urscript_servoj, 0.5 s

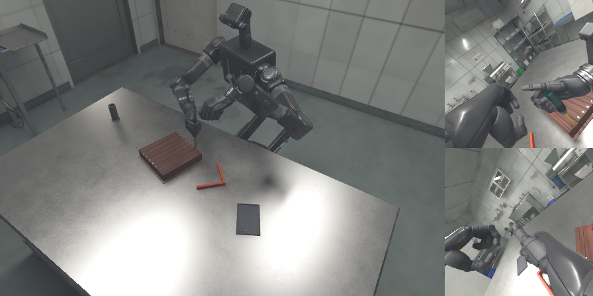R joints 69 2 -64 85 63 -22 85, 489 271 230, -34 94 -3, 94 34 -4, 0, tips 66 95 80, 22 49 74, 5 46 73, -12 44 73, -29 47 74. L joints 68 69 -25 124 69 -80 33, 490 297 275, 31 -7 -95, -93 20 -31, 5, tips 18 -32 106, 18 -62 108, 6 -43 74, -10 -41 66, -21 -39 59. Torso joints 186. Base. Camera 1042 1152 1059, -43 -59 -68, -81 59 1
servoj([1.2036, 0.0385, -1.1220, 1.4912, 1.0909, -0.3754, 1.4762]) # right
rq_move(255) # right
set_thumb([0.066, 0.095, 0.080]) # right
set_index([0.022, 0.049, 0.074]) # right
set_middle([0.005, 0.046, 0.073]) # right
set_ring([-0.012, 0.044, 0.073]) # right
set_little([-0.029, 0.047, 0.074]) # right
servoj([1.1946, 1.1997, -0.4380, 2.1618, 1.2067, -1.3979, 0.5679]) # left
rq_move(241) # left
set_thumb([0.018, -0.032, 0.106]) # left
set_index([0.018, -0.062, 0.108]) # left
set_middle([0.006, -0.043, 0.074]) # left
set_ring([-0.010, -0.041, 0.066]) # left
set_little([-0.021, -0.039, 0.059]) # left
set_torso([0.186])
set_base([0.000, 0.000, 0.0000])

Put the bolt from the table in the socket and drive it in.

servoj([1.1707, 0.0295, -1.0985, 1.4860, 1.1076, -0.3812, 1.4270]) # right
set_thumb([0.064, 0.095, 0.080]) # right
set_index([0.022, 0.049, 0.072]) # right
set_middle([0.006, 0.046, 0.070]) # right
set_ring([-0.012, 0.045, 0.070]) # right
servoj([1.1981, 1.1983, -0.4377, 2.1602, 1.2077, -1.4003, 0.5670]) # left
rq_move(240) # left
set_index([0.018, -0.061, 0.108]) # left
set_middle([0.006, -0.044, 0.075]) # left
set_ring([-0.010, -0.041, 0.065]) # left
set_little([-0.021, -0.039, 0.060]) # left
set_base([0.000, 0.000, -0.0001])
